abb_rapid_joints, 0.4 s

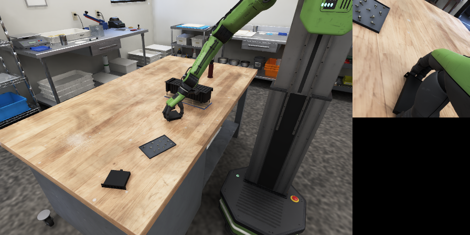R joints -37 45 65 -4 72, 179 -556 15, 1 2 -100, 81 -59 0, 67, tips 15 7 124, 23 89 125, 7 88 125, -10 41 57. Torso joints 868. Base. Camera 974 -66 606, -72 -43 -54, -51 86 0
MoveAbsJ [-36.7,44.5,65.1,-4.2,71.8], vmax, fine, tool0;
g_MoveTo 66.6;
Set_thumb [15.1,6.8,124.5];
Set_index [23.4,88.7,125.3];
Set_middle [6.6,88.1,125.2];
Set_ring [-9.8,41.1,57.3];
Set_torso [868.5];
Set_base [0.0,0.0,0.0];

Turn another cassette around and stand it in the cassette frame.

MoveAbsJ [-38.4,45.7,67.2,-5.0,73.5], vmax, fine, tool0;
g_MoveTo 51.6;
Set_thumb [16.0,28.0,123.3];
Set_index [22.7,75.6,125.3];
Set_middle [6.4,77.3,124.3];
Set_ring [-9.8,42.8,55.7];
